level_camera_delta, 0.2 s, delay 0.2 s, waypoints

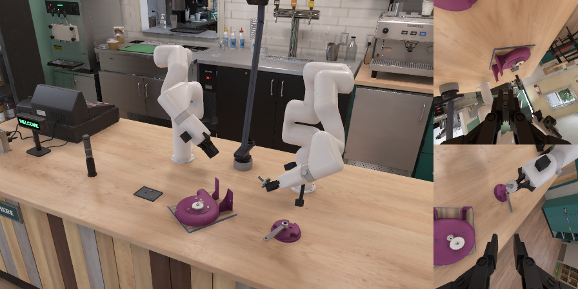R -20 641 1248, 64 71 -30, 34 -61 -71, 26. L 218 765 1192, -73 59 33, -61 -35 -72, 7. Camera 962, 0 44 90, 100 0 0

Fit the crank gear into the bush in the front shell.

R499501500500500500500 L418477510530486511493
